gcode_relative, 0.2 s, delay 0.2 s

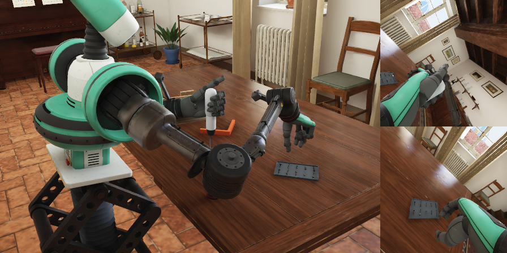R 560 -286 153, 1 1 -100, 98 17 1, 36, tips 14 21 124, 23 72 126, 6 72 126, -10 40 66, -21 39 59. L 317 -235 341, 6 -98 20, -100 -7 -5, 0, tips 66 -96 78, 21 -43 86, 5 -36 79, -11 -34 74, -28 -43 77. Base. Camera -230 -1033 706, 44 79 -41, 86 -50 -4

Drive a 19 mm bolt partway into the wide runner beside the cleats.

T2 G91 G1 X25.3 Y21.0 Z1.1 A-0.4 B0.1 C2.0 S0.0
T2 M100 (index) 0.8 1.0 -0.7
T2 M100 (ring) 0.0 0.7 -1.2
